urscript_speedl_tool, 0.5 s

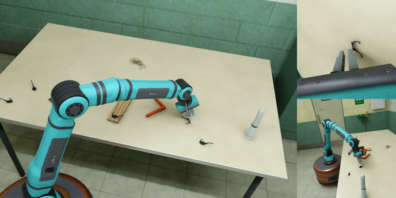R 293 1132 1029, 37 92 12, -88 39 -26, 12. Base. Camera 1199, 4 71 71, 100 -5 0

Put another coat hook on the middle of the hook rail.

speedl(in_tool([-0.003, 0.028, 0.044, -0.03, 0.01, 0.02]), a=5)
rq_move(228)
set_base([0.000, 0.000, 0.000])
